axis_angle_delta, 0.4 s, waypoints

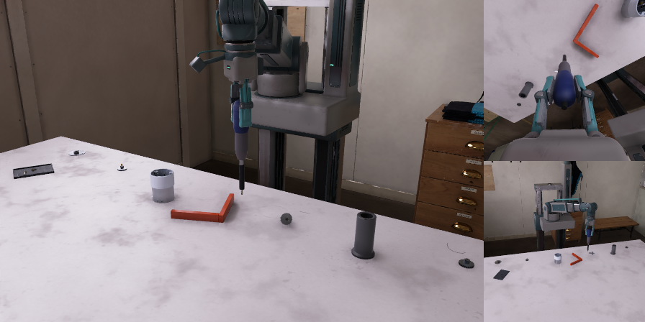R 581 205 266, -1 1 -100, -54 -84 -1, 34. Base. Camera 1390 753 515, -78 -53 -34, -56 83 0

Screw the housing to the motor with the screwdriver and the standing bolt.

position: -1.7 -17.8 2.0; rotation: -0.02 0.00 1.00 14.5; gripper: 2.4
base: 0.0 0.0 0.0
